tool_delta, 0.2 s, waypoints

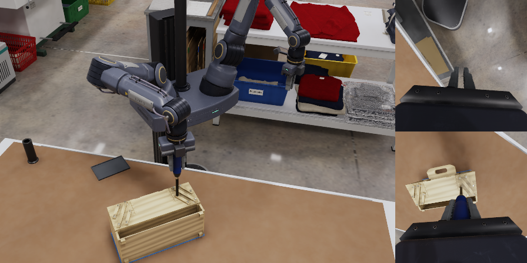R -54 885 943, -1 100 0, 95 1 32, 30. L 418 874 1445, -1 100 0, 67 1 74, 11. Base. Camera 1186, 1 62 79, 100 -2 0

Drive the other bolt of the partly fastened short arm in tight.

R501500501499500500471 L500500500 B500500500
